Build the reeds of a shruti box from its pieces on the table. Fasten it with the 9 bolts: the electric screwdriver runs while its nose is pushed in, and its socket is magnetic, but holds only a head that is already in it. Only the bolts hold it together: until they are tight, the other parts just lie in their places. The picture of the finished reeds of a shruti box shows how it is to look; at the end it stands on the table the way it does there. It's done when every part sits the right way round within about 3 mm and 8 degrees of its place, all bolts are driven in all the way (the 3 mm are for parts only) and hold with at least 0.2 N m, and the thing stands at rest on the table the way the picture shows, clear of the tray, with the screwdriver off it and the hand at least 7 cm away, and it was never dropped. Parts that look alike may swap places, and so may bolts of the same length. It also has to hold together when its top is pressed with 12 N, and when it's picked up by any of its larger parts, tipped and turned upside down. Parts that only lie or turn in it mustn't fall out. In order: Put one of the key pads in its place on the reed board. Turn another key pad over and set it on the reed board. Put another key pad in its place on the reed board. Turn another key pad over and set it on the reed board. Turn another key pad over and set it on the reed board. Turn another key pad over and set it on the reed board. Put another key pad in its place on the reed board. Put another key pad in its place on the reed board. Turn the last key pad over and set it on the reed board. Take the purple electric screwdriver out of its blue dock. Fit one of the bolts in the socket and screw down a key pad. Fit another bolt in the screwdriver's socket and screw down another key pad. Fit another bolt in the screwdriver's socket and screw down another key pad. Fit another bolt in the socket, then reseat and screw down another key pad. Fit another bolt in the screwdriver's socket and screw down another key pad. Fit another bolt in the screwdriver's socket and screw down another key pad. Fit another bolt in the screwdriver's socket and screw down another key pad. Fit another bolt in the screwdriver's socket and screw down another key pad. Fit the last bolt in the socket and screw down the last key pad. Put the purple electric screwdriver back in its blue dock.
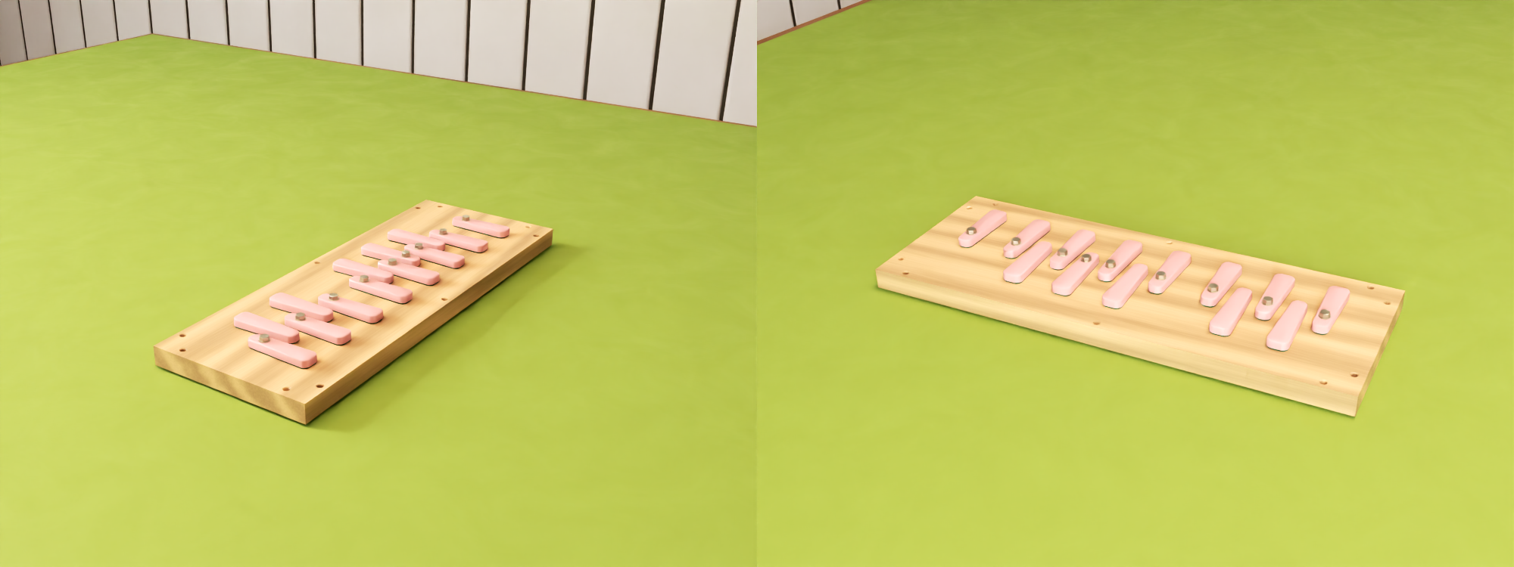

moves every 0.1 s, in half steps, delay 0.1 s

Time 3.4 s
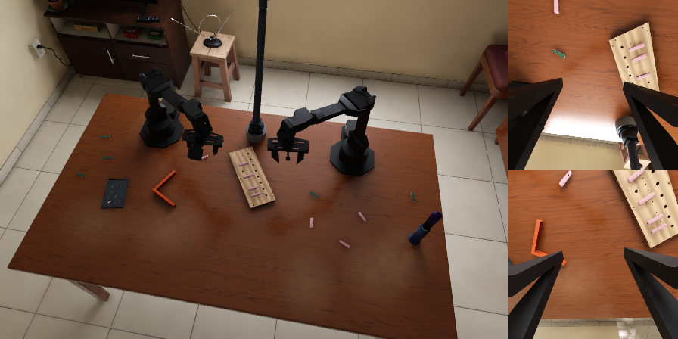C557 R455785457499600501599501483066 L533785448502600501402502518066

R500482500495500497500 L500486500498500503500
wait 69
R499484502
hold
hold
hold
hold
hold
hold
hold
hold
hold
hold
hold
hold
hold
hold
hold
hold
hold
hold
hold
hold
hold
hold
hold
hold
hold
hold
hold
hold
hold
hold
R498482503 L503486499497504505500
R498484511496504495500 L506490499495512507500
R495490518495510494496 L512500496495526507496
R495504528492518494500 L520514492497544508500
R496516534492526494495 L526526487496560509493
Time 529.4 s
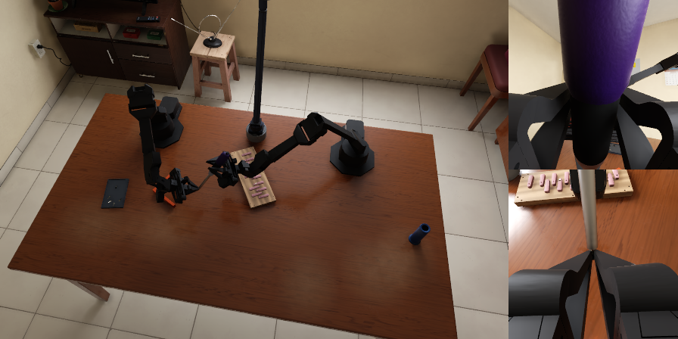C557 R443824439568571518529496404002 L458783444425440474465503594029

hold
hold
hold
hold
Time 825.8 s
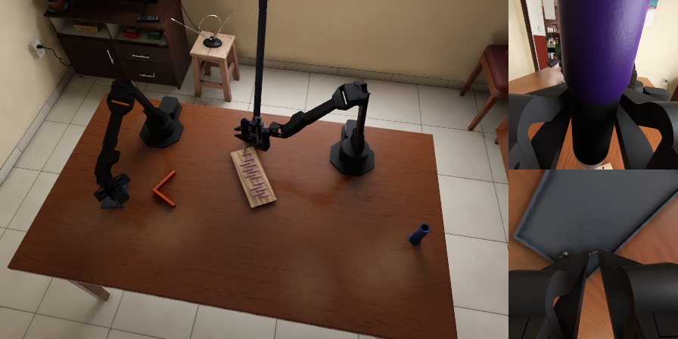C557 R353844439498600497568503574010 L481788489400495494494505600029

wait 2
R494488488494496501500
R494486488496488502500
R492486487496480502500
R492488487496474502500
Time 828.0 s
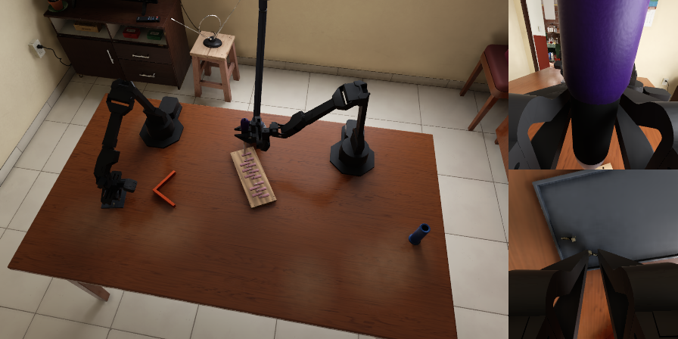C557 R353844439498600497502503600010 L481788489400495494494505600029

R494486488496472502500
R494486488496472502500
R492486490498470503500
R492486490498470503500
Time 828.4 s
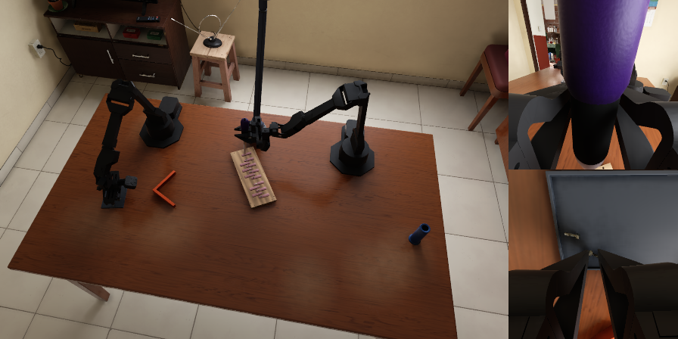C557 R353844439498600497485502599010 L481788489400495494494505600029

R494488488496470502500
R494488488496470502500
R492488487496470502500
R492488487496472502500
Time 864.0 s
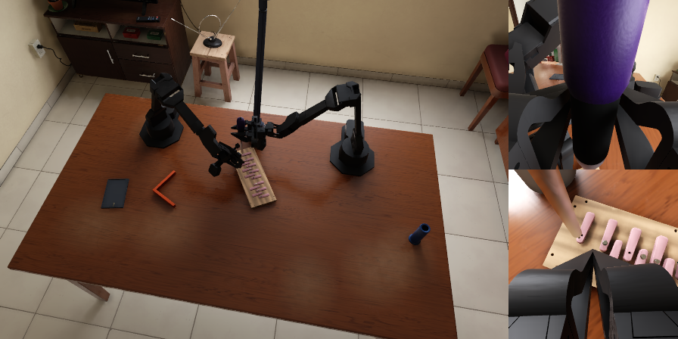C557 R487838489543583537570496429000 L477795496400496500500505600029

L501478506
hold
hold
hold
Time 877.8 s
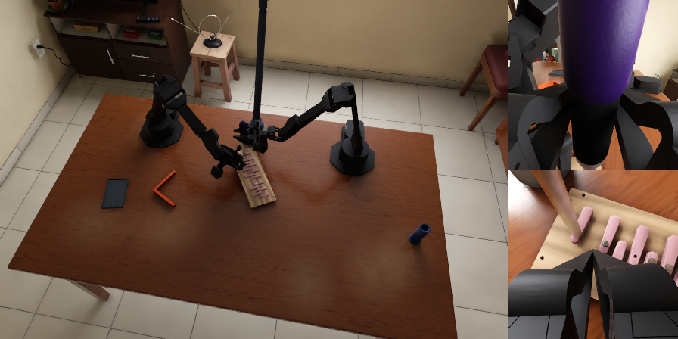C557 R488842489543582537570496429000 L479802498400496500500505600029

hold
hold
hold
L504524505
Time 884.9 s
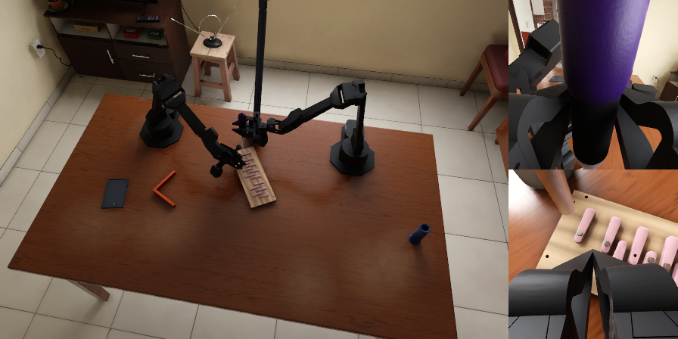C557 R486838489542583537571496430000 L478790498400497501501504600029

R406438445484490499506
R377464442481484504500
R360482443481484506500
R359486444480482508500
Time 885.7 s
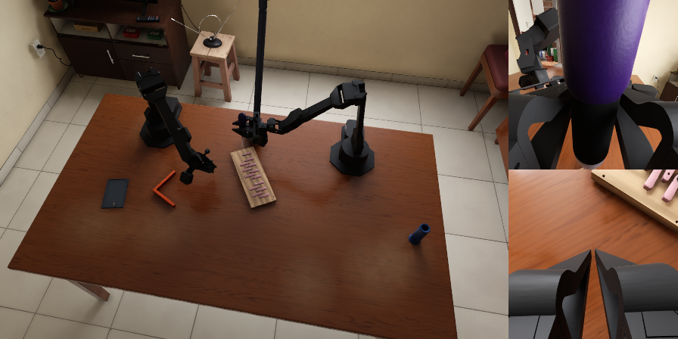C557 R447834473529591529583491445004 L478790498400497501501504600029

R354484441479482510500
R353482438477482509500
R354480436477482509504
R357482436479484510500
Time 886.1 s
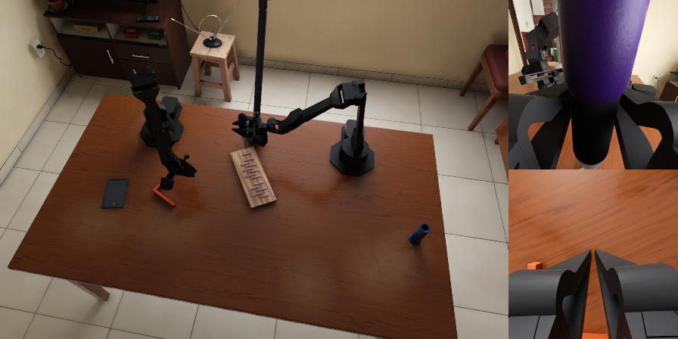C557 R424834463521595523589491456006 L478789498400497501501504600029

R357488440480484511500
R356488437480484511500
R354484434479482510503
R353484431478482511500
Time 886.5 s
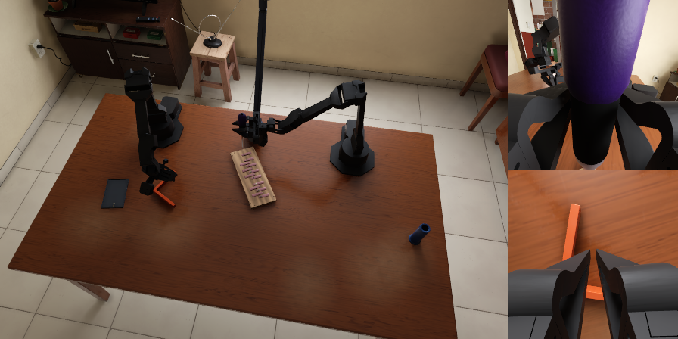C557 R402834456514598517594492466008 L478789498400497501501504600029

R355486429479484512500
R356488430479484512500
R357488433479484512500
R354488434479482512500
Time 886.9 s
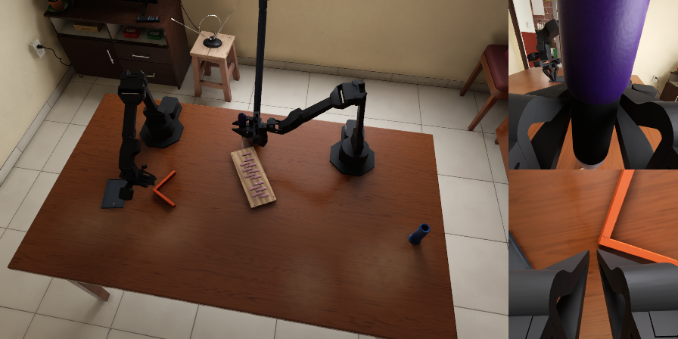C557 R380834447507599509597496477008 L478789498400496501501504600029

R354486434479484512505
R356486435480484511500
R356488437480484511500
R380508452483486510497
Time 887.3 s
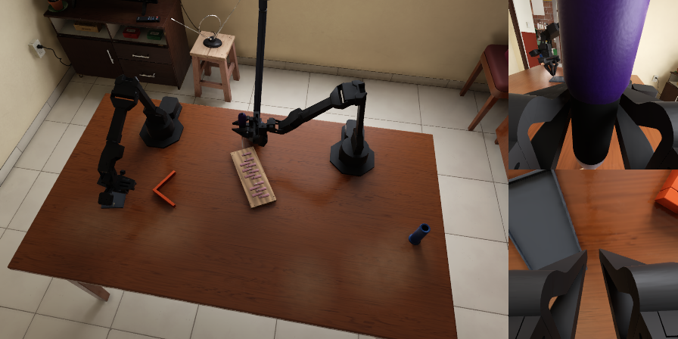C557 R358834438501600502599499487013 L478789498400496501500504600029

R414532470
R451544483492496504500
R476540489
R488530492
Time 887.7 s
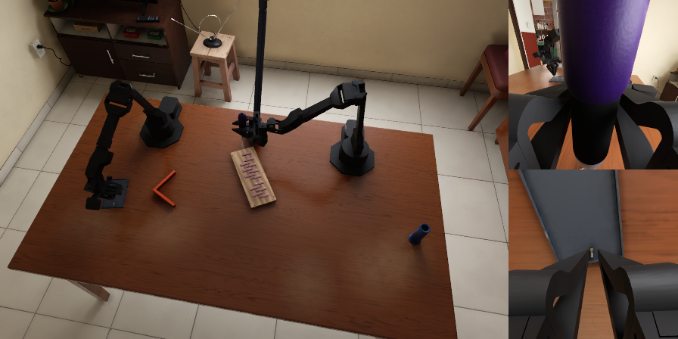C557 R347840435498600497600501491010 L478789498400496501500504600029

R493520495
R494510498
hold
hold
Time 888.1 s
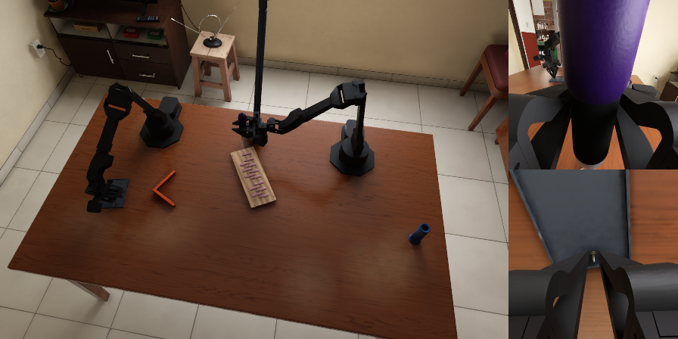C557 R347844434498600497600501491010 L478789498400496501500504600029

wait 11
R497496498
R497500498
R499502497
R501504498
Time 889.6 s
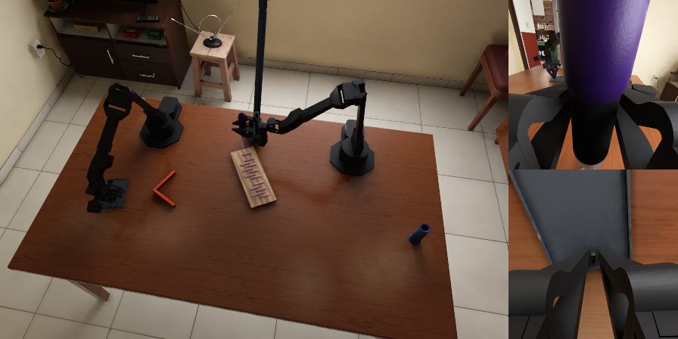C557 R347844434498600497600501491010 L478789498400496501500504600029

R501504498
R501504498
R501502498
R501502498
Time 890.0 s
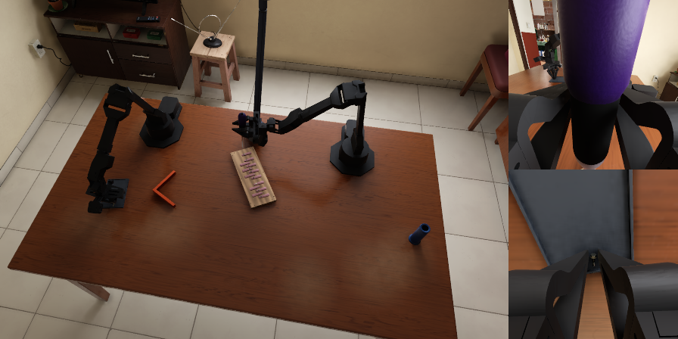C557 R347846435498600497600501491010 L478789498400496501500504600029

hold
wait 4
R501500498497500501497
hold
R501500498497500501497
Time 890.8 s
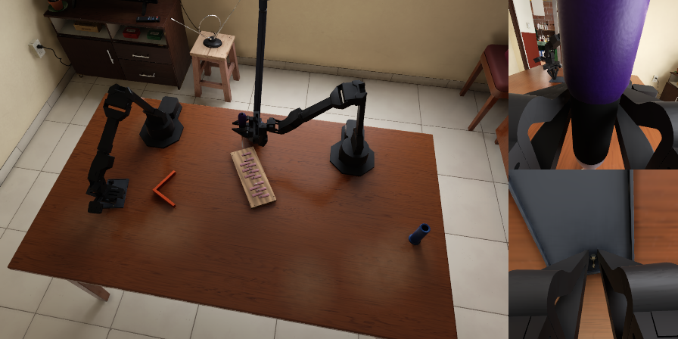C557 R347846435498600497600501491007 L478789498400496501500504600029

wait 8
R500494500
R496480502494500501500
R494472505493500503500
R493470510
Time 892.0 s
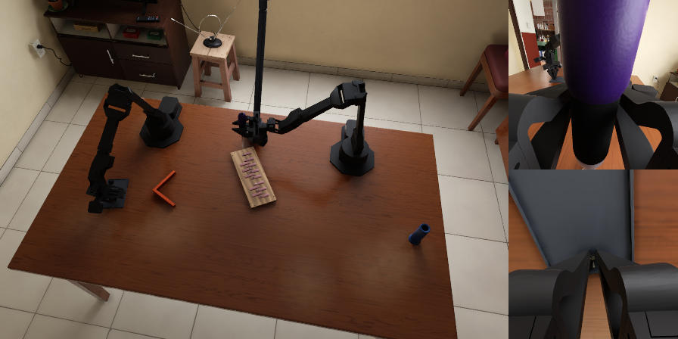C557 R347846435498600496600502492006 L478789498400496501500504600029

R493476510
R493488507496500502500
R495496504497500501500
R494496501
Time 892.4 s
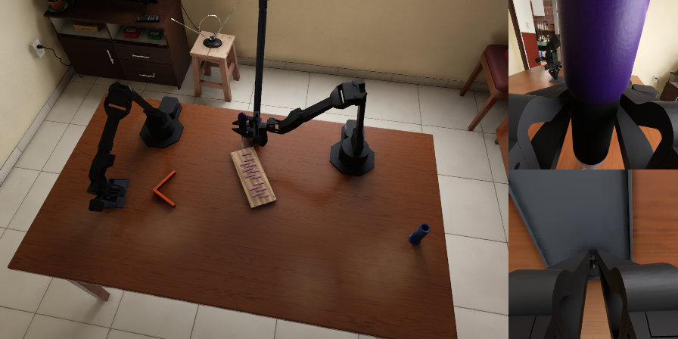C557 R348846437498600497600502492006 L478789498400496501500504600029

hold
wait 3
R494496501497500501505
hold
hold
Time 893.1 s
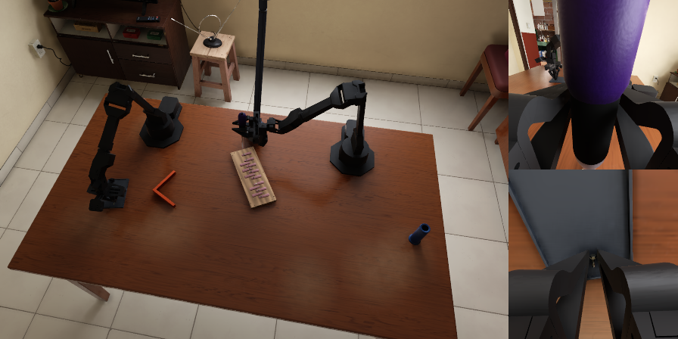C557 R348846437498600496600501492011 L478789498400496501500504600029

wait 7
R493494500
R496476492496500502500
R495458482493500503500
R497460476
R494470469496500502500
R496476471
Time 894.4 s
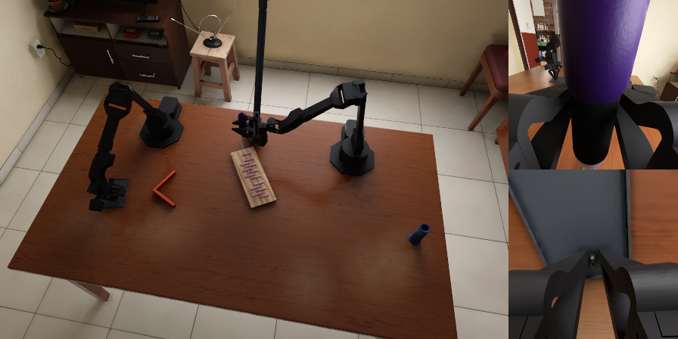C557 R348845436499600497600501492011 L478789498400496501500504600029

R498484474
R499486480496500502500
hold
hold
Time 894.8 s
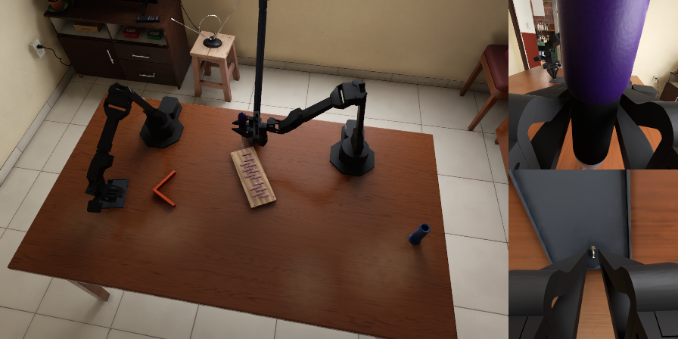C557 R347844434499600497600501492011 L478789498400496501500504600029

hold
R500486486
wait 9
R501488484
R500492483
R501494481
R501496481
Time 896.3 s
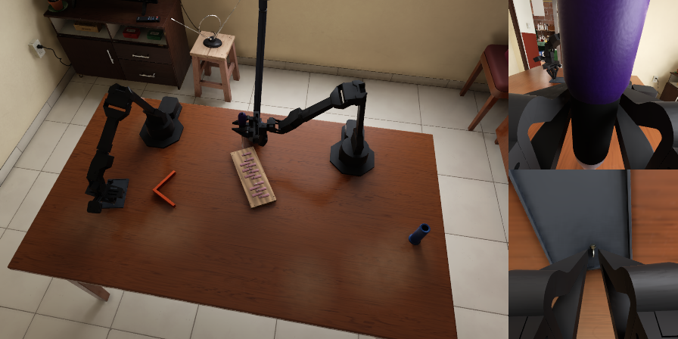C557 R347845434499600497600501492011 L478789498400496501500504600029

R501496484
R502496487
R504496491
R503498495
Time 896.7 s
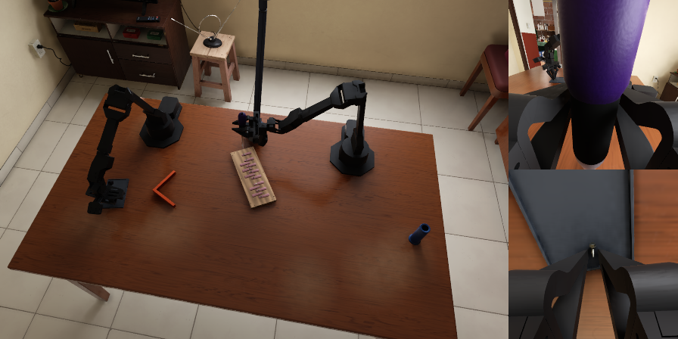C557 R347846433498600496600502491011 L478789498400496501500504600029

hold
R505496496
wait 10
R505494496
R501476491496498502500
R497456486493496503500
R496450485
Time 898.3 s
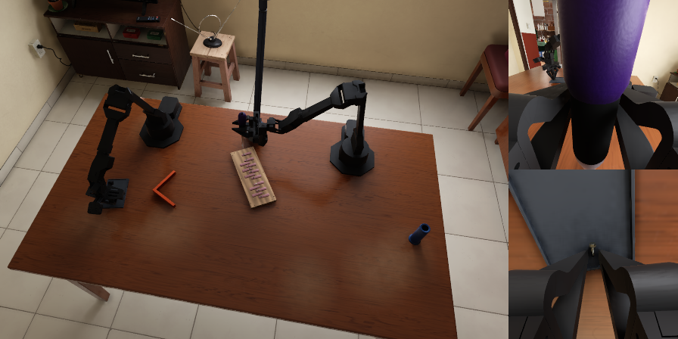C557 R347846434498600497600502492011 L478789498400496501500504600029

R497448483491494503500
hold
R495458482491496503500
hold
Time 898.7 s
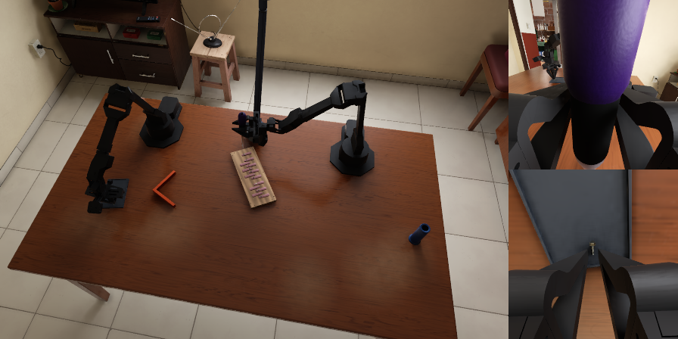C557 R347844434498600497600502494011 L478789498400496501500504600029

hold
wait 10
R497468483
R496472488
R497480491
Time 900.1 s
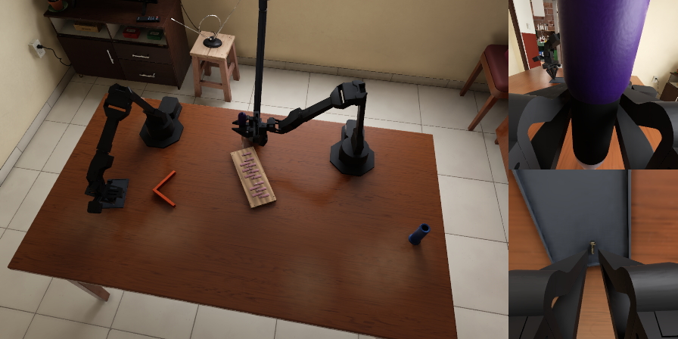C557 R347844434498600497600502494011 L478789498400496501500504600029

R497486493
R497492498
R496494499
R496494499
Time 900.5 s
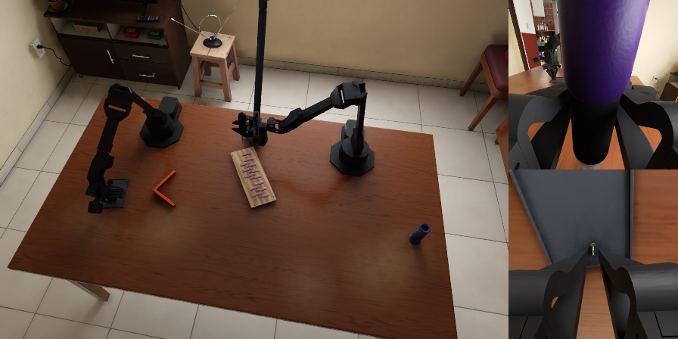C557 R347845434498600496600502495011 L478789498400496501500504600029

R496494499
R494494498
R494494498
hold
hold
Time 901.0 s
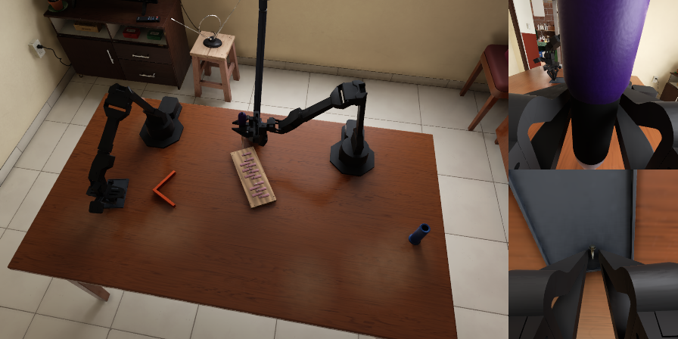C557 R347846434498600495600502495011 L478788498400496501500504600029

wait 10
R494492498496500502496
hold
hold
R489492498496502502497
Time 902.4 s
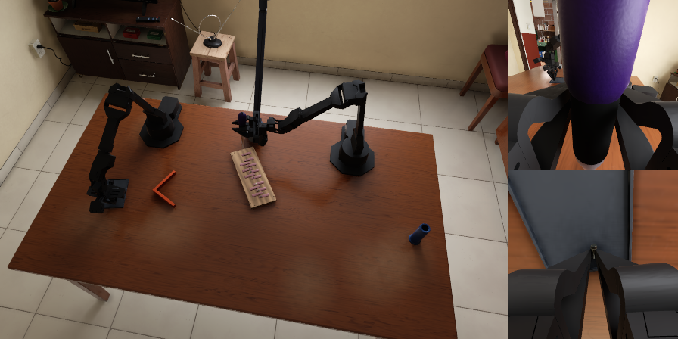C557 R348846434498600495600502495005 L478788498400496501500504600029

hold
hold
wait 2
R490492500497502501504
hold
